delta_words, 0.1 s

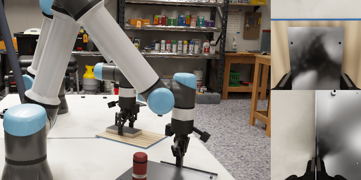R 169 457 1104, 0 100 0, -45 0 -89, 1. L -23 459 1427, -1 100 -1, 53 1 85, 75. Camera 485, 1 19 98, 100 -4 0

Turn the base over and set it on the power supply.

R right 0 tipaway 0 close 1 L right 1 up 5 away 1 tipaway 1 close 19
